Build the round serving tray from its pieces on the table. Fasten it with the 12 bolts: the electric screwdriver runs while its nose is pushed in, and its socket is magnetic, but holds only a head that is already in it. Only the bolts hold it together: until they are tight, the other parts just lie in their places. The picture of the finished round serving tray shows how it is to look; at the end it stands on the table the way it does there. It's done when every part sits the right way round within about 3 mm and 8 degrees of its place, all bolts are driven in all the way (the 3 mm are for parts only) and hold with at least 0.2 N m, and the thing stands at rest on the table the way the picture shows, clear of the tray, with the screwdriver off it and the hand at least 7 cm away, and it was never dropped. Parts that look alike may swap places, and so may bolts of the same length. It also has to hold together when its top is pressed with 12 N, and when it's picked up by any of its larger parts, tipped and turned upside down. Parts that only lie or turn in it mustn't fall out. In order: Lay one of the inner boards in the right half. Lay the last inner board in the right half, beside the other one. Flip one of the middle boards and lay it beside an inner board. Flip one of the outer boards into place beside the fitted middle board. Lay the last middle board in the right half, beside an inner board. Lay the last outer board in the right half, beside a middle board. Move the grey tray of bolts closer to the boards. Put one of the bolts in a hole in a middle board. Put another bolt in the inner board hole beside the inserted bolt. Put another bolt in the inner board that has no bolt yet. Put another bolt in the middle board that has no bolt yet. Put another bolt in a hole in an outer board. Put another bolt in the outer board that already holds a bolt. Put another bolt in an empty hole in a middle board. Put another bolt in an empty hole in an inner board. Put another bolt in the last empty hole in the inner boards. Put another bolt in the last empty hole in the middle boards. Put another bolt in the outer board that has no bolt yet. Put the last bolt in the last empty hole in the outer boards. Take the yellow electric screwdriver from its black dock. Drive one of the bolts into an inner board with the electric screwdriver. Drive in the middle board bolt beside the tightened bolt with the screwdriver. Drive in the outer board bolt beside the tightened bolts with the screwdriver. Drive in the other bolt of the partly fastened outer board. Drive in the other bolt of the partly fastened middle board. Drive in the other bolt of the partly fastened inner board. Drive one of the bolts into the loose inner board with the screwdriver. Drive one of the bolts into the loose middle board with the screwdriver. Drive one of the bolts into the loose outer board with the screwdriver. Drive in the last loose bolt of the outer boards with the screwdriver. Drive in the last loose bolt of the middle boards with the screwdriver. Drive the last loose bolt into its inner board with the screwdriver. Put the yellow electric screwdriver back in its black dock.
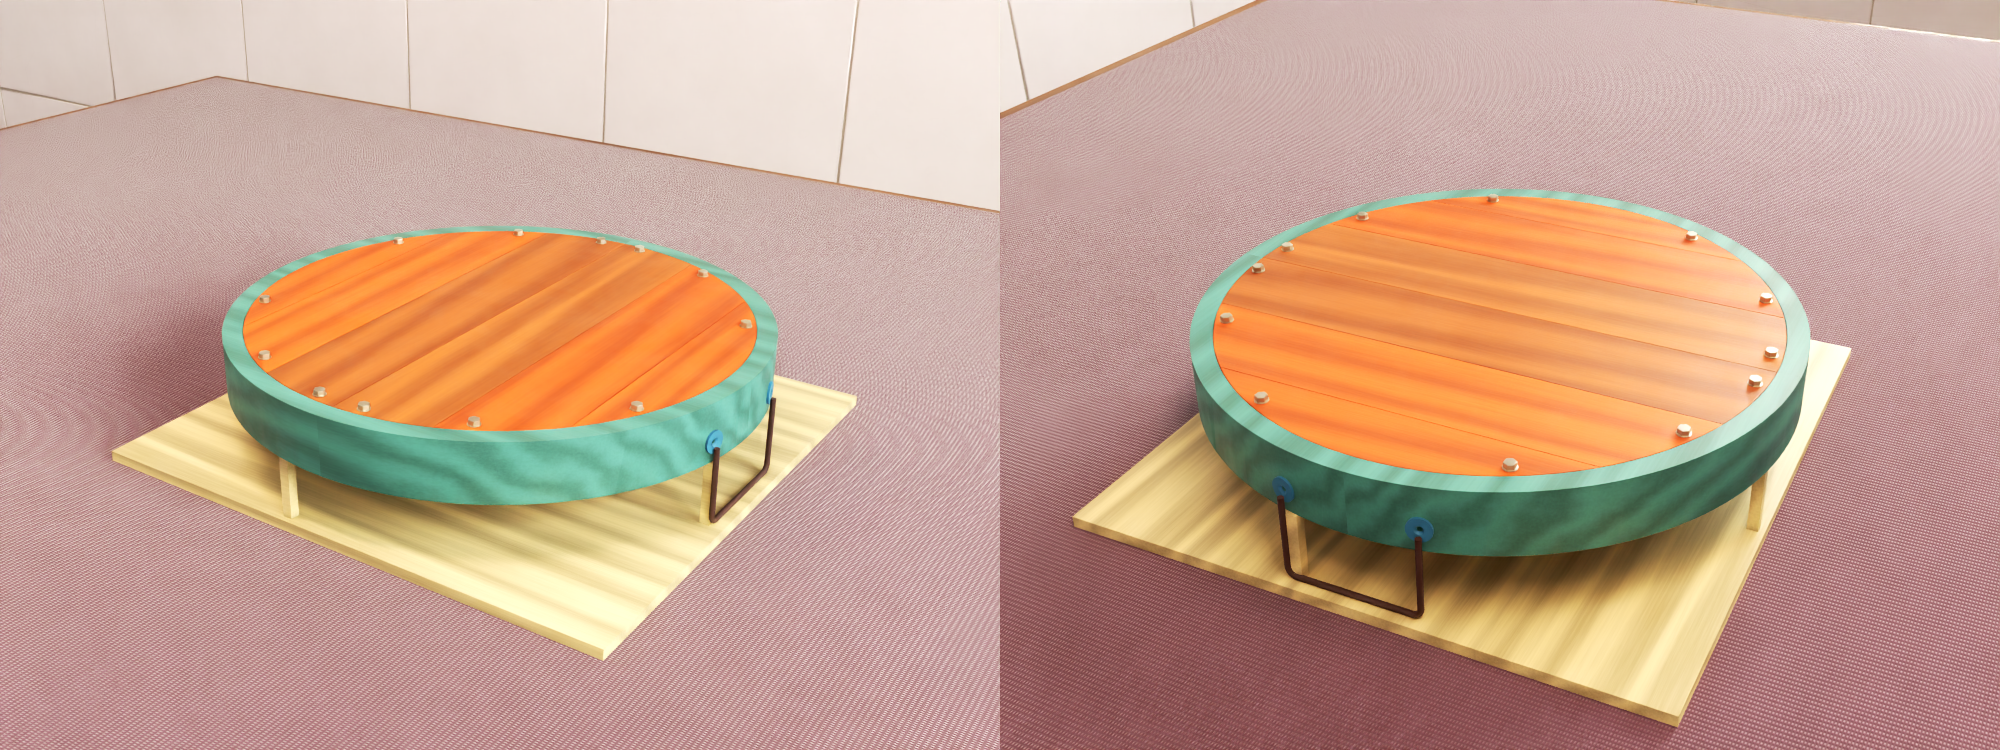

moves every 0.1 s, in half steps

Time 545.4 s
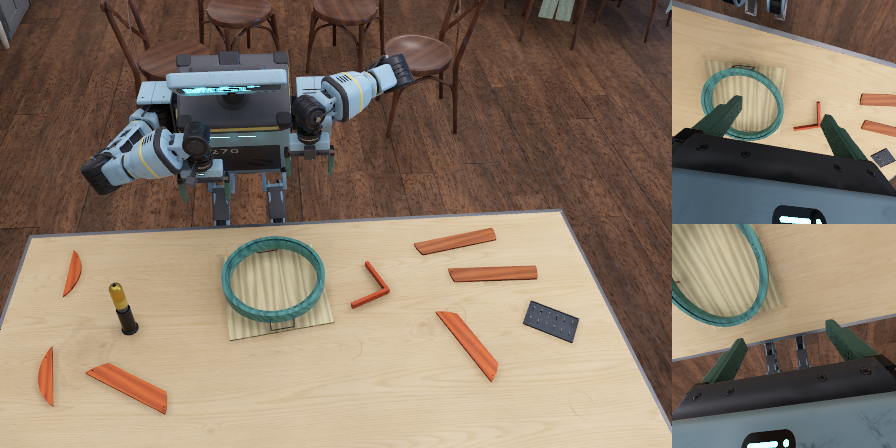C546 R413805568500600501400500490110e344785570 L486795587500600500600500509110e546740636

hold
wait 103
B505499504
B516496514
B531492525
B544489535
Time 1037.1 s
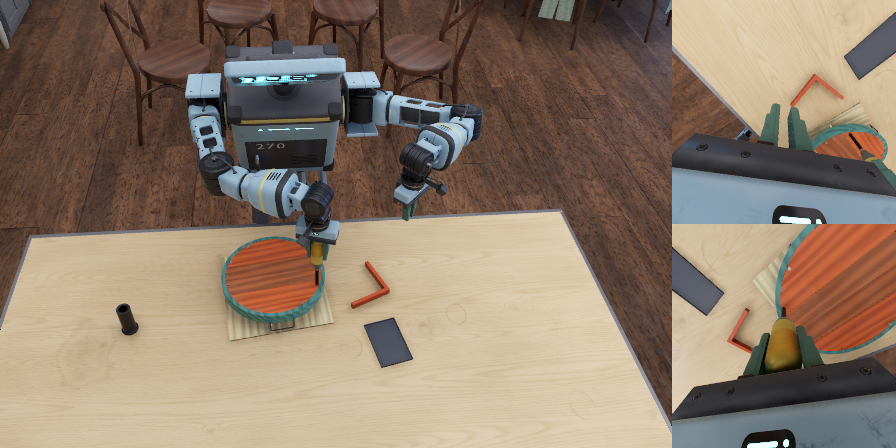C546 R493826534500600500402500521035e424780567 L558815564500600500436500423013e602774625

hold
R499512498
hold
R500512500
hold
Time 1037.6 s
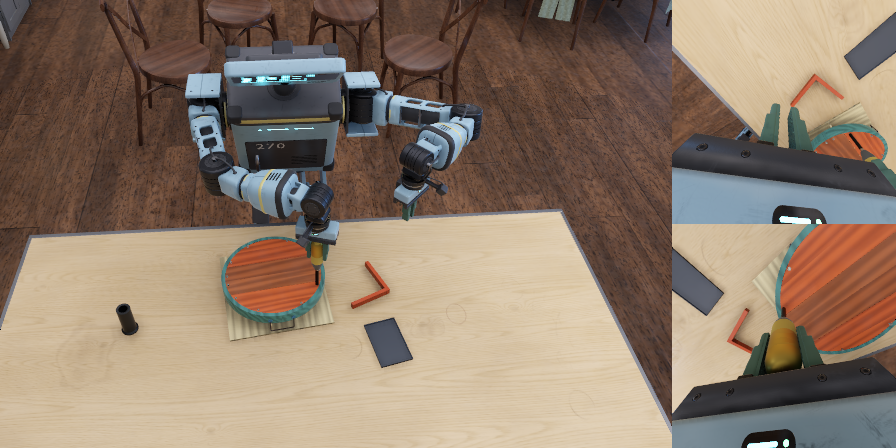C546 R493826534500600500402500521035e424780567 L558815564500600500436500423013e602774625

R499512498
hold
hold
hold
hold
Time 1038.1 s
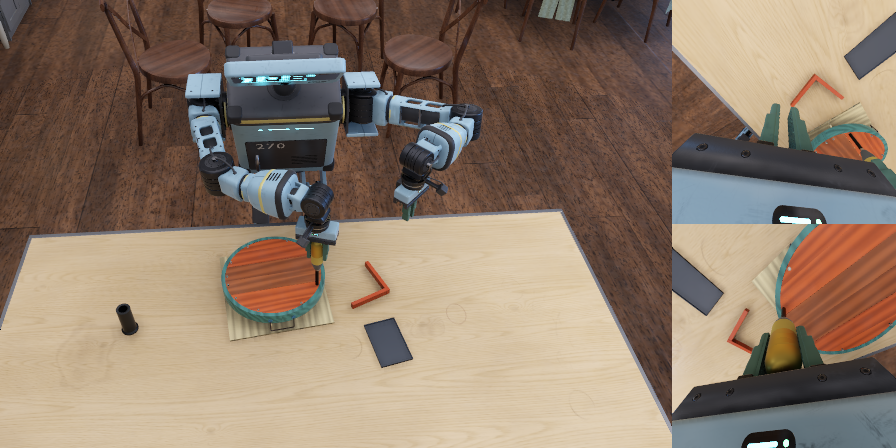C546 R493826533500600501402500521035e424780567 L558815564500600500436500423013e602774625

hold
hold
hold
hold
hold
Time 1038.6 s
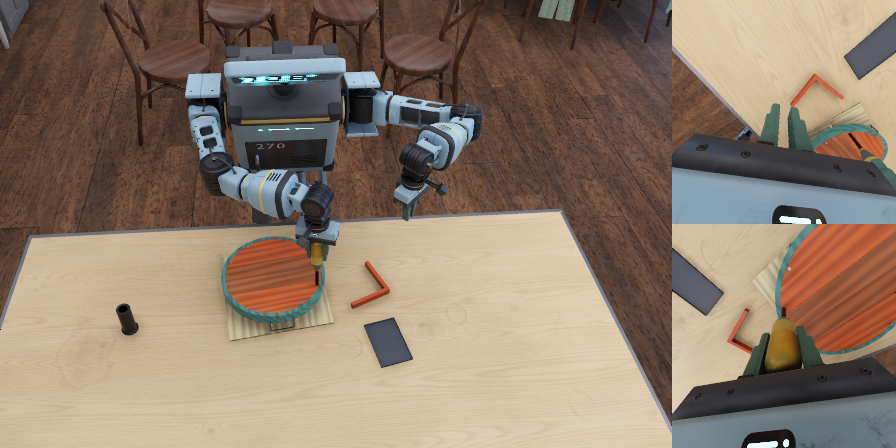C546 R493826533500600501402500521035e424781567 L558815564500600500436500423013e602774625

R500512500
hold
hold
hold
hold
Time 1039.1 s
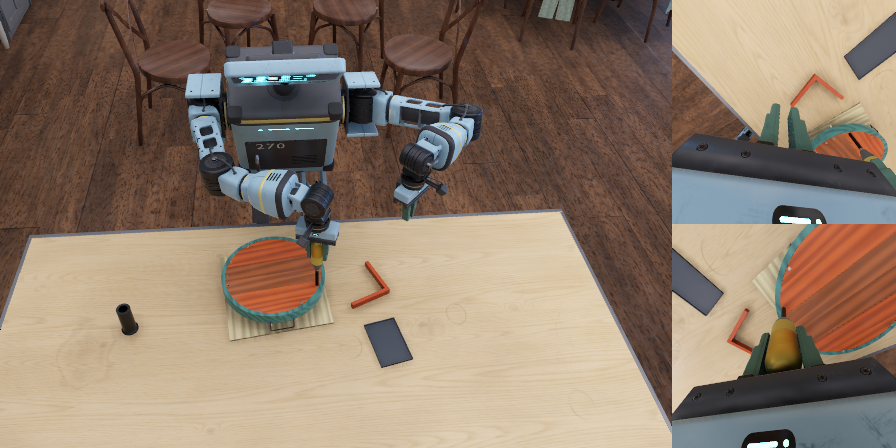C546 R493826534500600500402500521035e424781567 L558815564500600500436500423013e602774625

hold
R499512498
hold
R502512499
R502512499
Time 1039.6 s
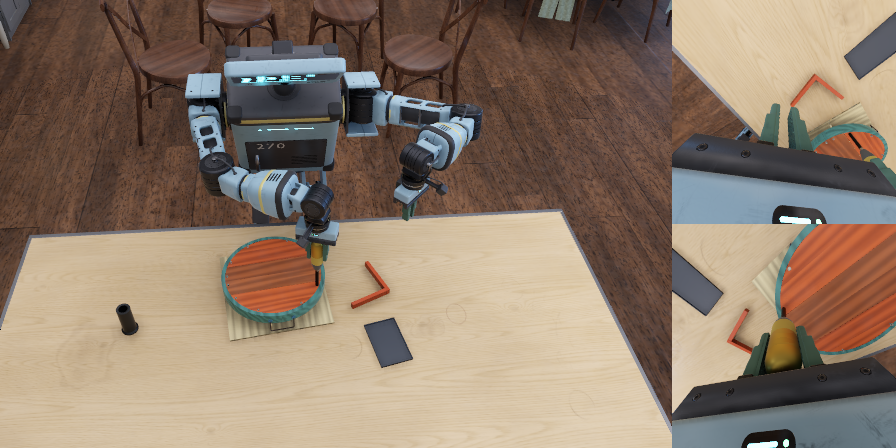C546 R493827533500600500402500521035e424781567 L558815564500600500436500423013e602774625

hold
hold
R499512498
hold
hold
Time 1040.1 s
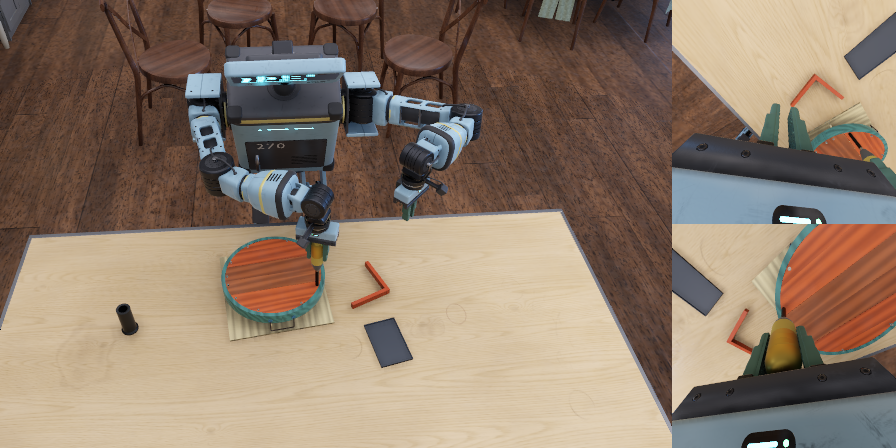C546 R493827533500600500402500520035e424781567 L558815564500600500436500423013e602774625

hold
hold
R500512500
hold
hold
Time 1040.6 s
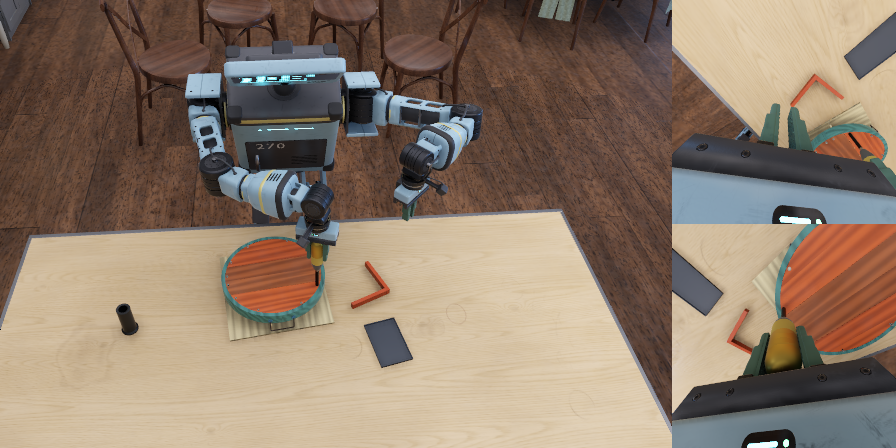C546 R493827534500600500402500521035e424781567 L558815564500600500436500423013e602774625

hold
hold
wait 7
R500498500
R501476502
R502466516
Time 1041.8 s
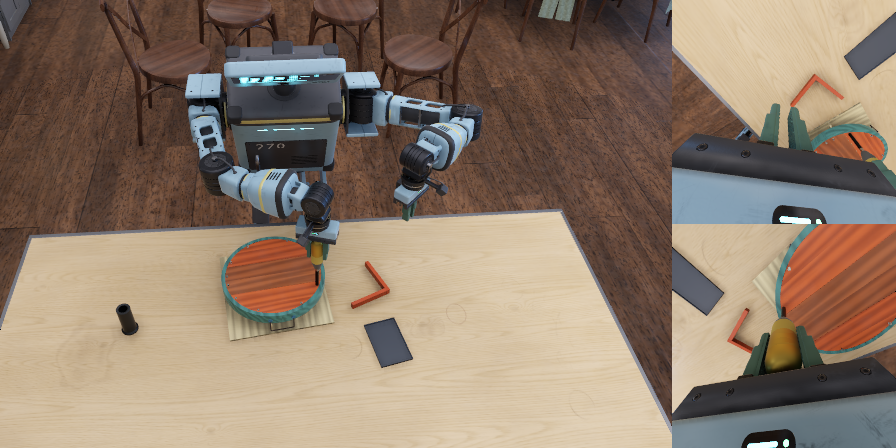C546 R493825534500600500402500521035e424780567 L558815563500600501436500423013e602774625

R504466534
R502478545
R503488547
R503500541500498500500
R503506532
